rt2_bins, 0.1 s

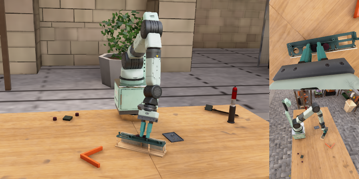R 488 -54 84, 33 -23 -92, -58 -81 -1, 22. Camera 1820 -398 693, -94 20 -26, 20 98 3

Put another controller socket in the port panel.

0 128 128 127 128 128 128 207
